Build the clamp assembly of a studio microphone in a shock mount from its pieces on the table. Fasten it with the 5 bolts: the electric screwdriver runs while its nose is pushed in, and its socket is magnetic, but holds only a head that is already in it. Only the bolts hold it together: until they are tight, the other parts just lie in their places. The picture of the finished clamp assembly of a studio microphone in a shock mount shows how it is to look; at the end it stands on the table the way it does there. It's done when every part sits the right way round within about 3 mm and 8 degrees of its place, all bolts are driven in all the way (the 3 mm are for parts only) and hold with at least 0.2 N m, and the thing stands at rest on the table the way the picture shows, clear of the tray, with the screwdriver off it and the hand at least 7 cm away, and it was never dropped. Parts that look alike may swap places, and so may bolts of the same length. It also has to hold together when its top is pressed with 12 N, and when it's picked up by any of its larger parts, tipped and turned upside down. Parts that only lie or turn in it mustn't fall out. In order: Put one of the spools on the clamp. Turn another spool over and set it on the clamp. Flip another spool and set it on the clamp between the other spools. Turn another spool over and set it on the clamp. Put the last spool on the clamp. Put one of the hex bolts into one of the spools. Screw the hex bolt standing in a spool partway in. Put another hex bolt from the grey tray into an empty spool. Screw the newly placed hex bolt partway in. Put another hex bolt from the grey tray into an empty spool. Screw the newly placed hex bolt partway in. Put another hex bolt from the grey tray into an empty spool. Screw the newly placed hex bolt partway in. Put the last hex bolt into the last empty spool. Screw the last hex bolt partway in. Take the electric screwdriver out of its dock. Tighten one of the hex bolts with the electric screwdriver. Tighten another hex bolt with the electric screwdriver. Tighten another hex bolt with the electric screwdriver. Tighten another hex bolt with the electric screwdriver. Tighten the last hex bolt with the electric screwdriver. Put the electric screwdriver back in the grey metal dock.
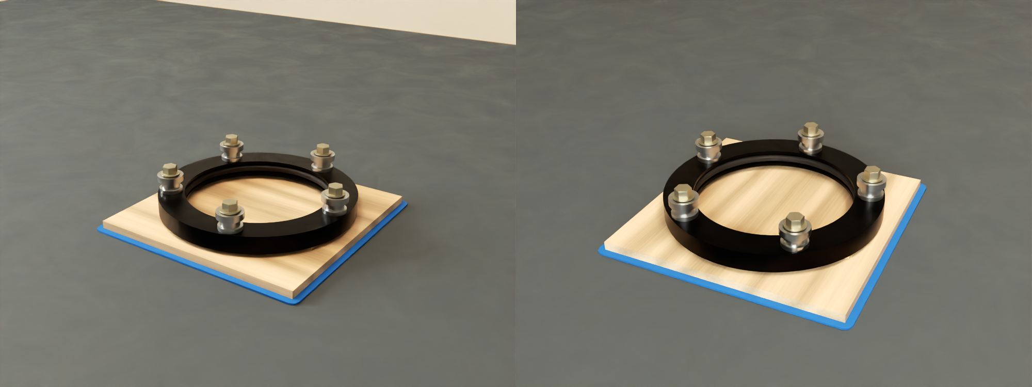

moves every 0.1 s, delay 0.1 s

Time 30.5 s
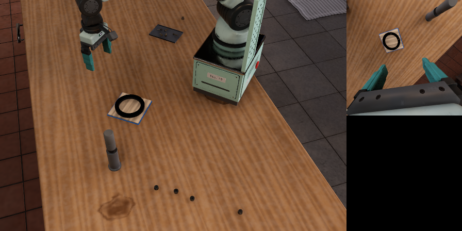C549 R435719503500600500455500411094e504629532

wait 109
R501501498
R505505493
R510510487500500500460
R515515481500500500460
R520520474500500500460
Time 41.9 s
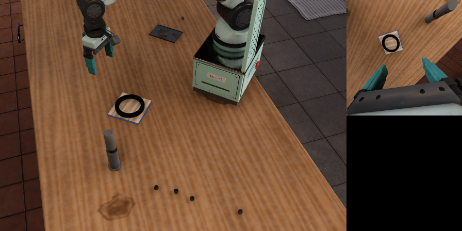C549 R439723498500600500455500411080e505629529

R525524468500500500460
R528526464500500500460
R529527463
R531528461
R530527462
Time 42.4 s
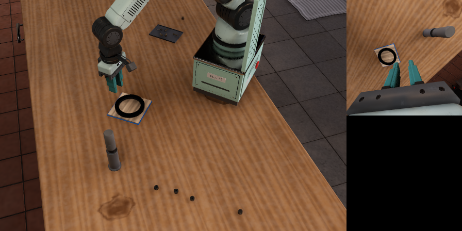C549 R453737480500600500455500411026e507632519

R529526462
R530527462
R529527463
R530529461
R529529461
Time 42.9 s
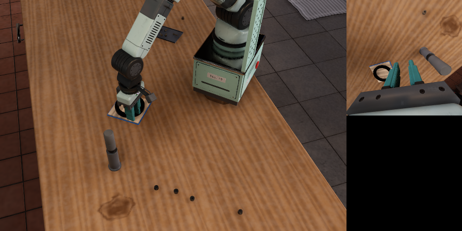C549 R468751460500600500455500411026e510639505

R529527462
R531527461
R531527463
R530529463
R529529462
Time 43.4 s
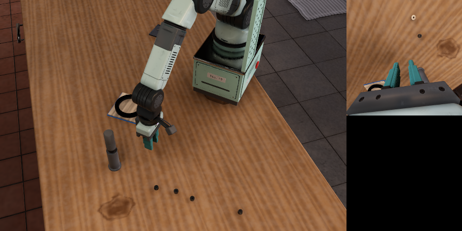C549 R484765440500600500455501411026e515650489

R529529461
R528529463
R526530466
R523530471
R517528479
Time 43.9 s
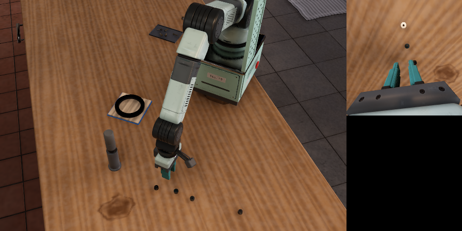C549 R499782421500600501455501411026e522666476

R513526486
R508522492
R504516495
R501511498
hold
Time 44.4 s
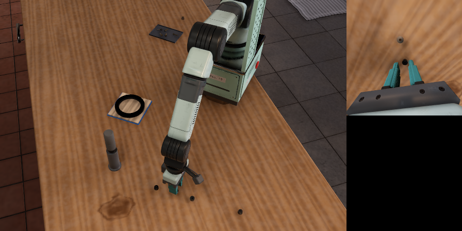C549 R502792418500600500455500411026e524675471

hold
hold
R500500500
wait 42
R501501500
R501504499
R502507498
R501508498
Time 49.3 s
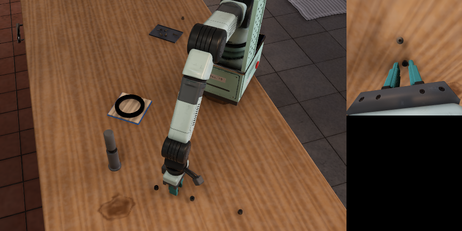C549 R502793417500600500455500411026e524677471

R500506499
R500504500
R500502500500500500484
hold
hold
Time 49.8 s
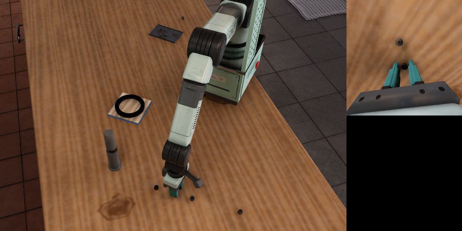C549 R502795417500600500455500411018e524679470

hold
hold
R500500500500500500494
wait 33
R500498500
R500493500500499500500
R499486502500497500500
R495479507500493500500
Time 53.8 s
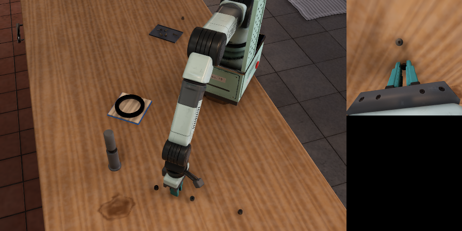C549 R502792417500600500456500410015e524676471

R490476515500489500500
R484476526500486500500
R479479536500484500500
R474487544500482500500
R472494546501481500500
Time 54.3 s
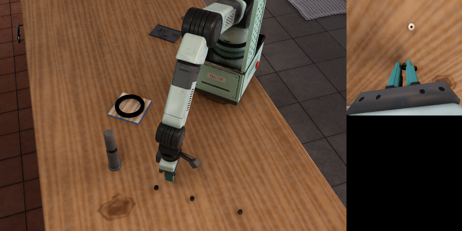C549 R495782430500600500477500403015e516662481

R473498546501482500500
R472499546500482500500
R471499545500482500500
R470499547501482500500
R472499546501482500500
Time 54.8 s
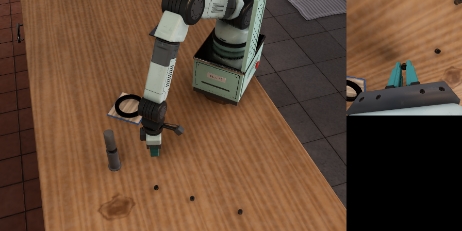C549 R478781456500600500513500401015e503655495

R472499547500482499500
R472499545500482500500
R471500547500482500500
R472501546500482500500
R472501548500481500500
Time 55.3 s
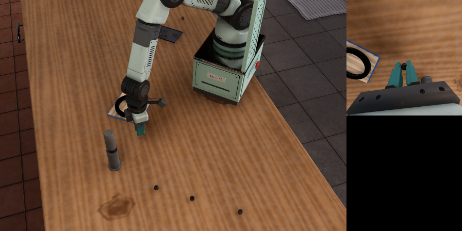C549 R465781478500600500542500409015e490653514

R474501546501482500500
R477502542501483500500
R479505538500485500500
R482508531500487500500
R486513523500489500500
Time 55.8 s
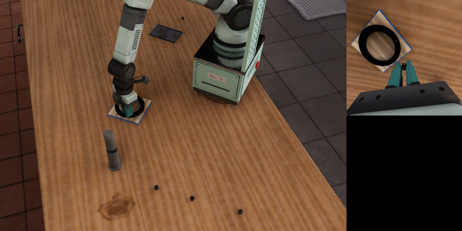C549 R453782499500600500567500426015e481654531

R491515514500492500500
R496514506500496500500
R499510501
hold
hold
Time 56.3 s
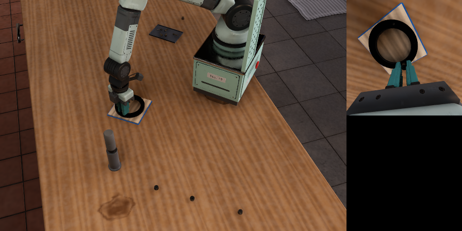C549 R450789504501600500574500433015e478659533

hold
R500500500
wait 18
R500501500
R500503499
R500504499
R500503499
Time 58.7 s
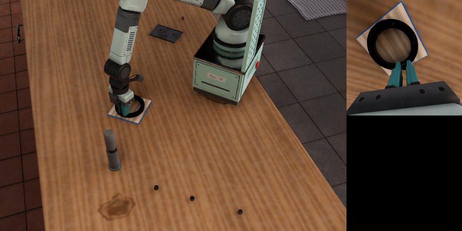C549 R450790504501600500574500433015e478660533

R500502499500499500515
R500501500500499500506
hold
hold
hold
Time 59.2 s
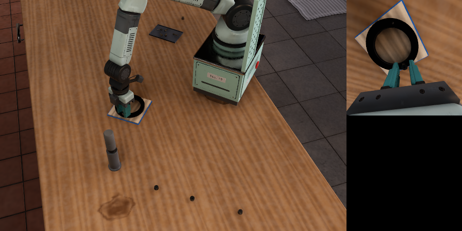C549 R450790504500600500575500433021e478660533

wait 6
Re502499494
hold
hold
hold
hold
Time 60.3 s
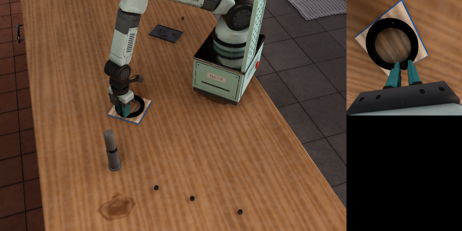C549 R450790504501600500575500433021e478660531

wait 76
R500498500
R500492500
R502486499501498500505
R506480496503491498500
R513479490506483495500
R522483483510476494500
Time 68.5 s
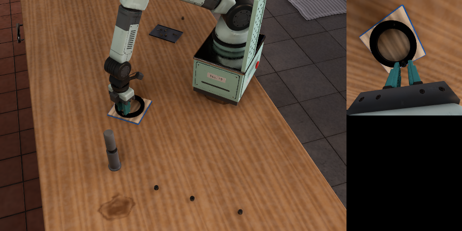C549 R452783502503600504582500443026e481655531

R530489477513471493500
R533494473514469494500
R532496471515469496500
R531498467516468498500
R528499464516467499500
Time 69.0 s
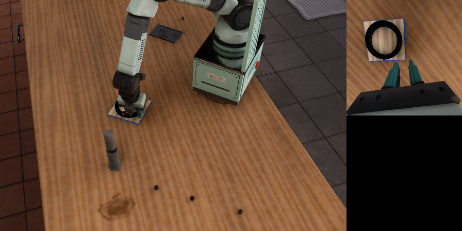C549 R468779488502595532600500494026e489656511

R524499459516467501500
R521499457516468503500
R518498455515469505500
R513498456513469507500
R509499455512470508500
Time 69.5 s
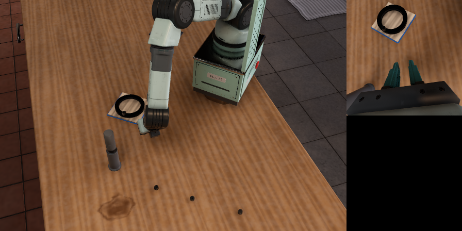C549 R478778469476584549590500544026e505665487

R506499454511471509500
R504499456510472509500
R504499458509473510500
R504500459507474511500
R503502460506474511500
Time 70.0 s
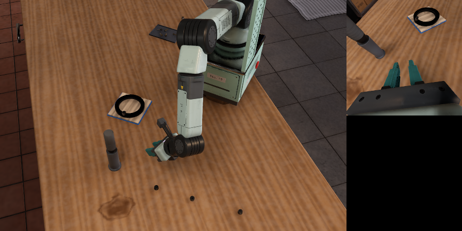C549 R481778446440568542557499582026e522676472

R503504462505475511500
R503508463504475511500
R503511466502476511500
R503514469502477511500e519521490
R502517475501480510500
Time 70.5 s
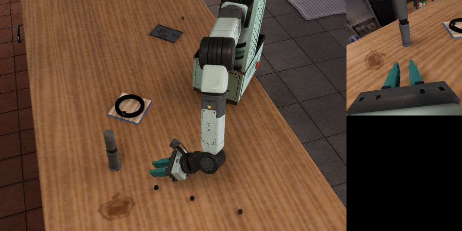C549 R482781427415551514516500599026e535686465

R501518483500484508500
R501517491499488505500
R500512497499494502500e499510499
hold
hold
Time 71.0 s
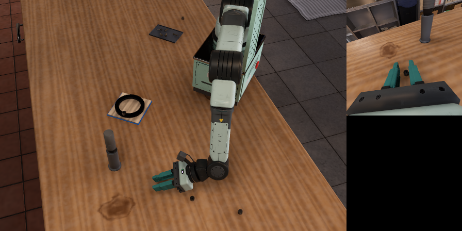C549 R483789420409542495495500600026e538693464

hold
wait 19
R500501500
R500504500
R501507501
R501508501
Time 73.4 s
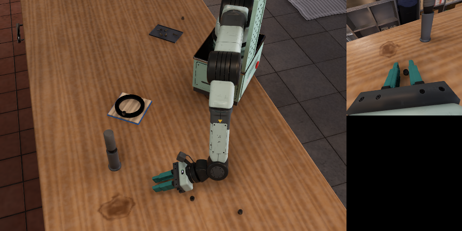C549 R483790420410542495495500600026e538694464

R500506500
R500504499
R500502500500499500484
R500502500
hold
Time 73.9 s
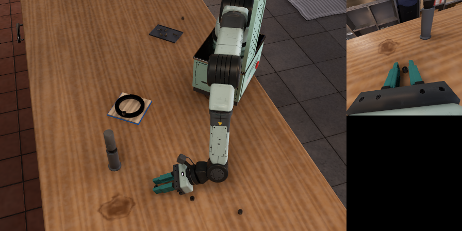C549 R483792421410542495494500600026e538696463

R500500500
hold
hold
R500500500500500500494
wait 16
R500499500500500499500
R499497500500500496500
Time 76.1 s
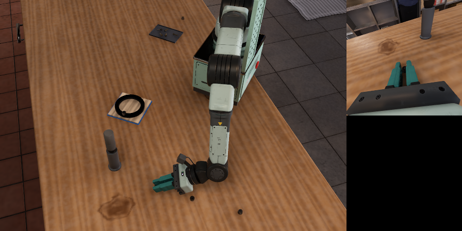C549 R483792421410543495494500600015e538696464

R499496500501500491500
R499497501501500485500
R499500501501500482500
R499500500501501481500
R499501499501500481500
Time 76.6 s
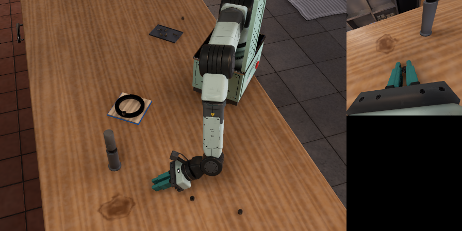C549 R483791421421561495494500600015e529685467

R499500499501500480500
R499501500501500480500
R500501500501500481500
R499501500501500481500
R499501500501500480500
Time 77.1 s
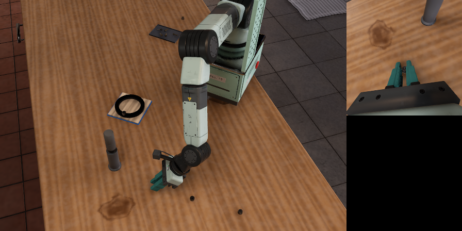C549 R483792421446584497494500600015e514679475

R499502500501500480500
R500503500501500481500
R500503501501500481500
R500502501501500481500
R500502501501500481500
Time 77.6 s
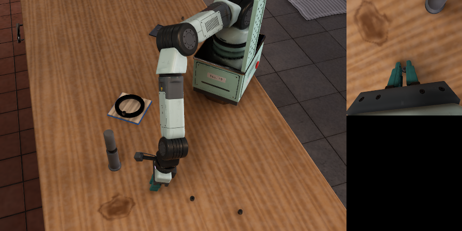C549 R482793421481598499494500600015e498685485

R501502500501500481500
R500503500501500480500
R500503500501500481500
R500503500501500483500
R501504500501500487500
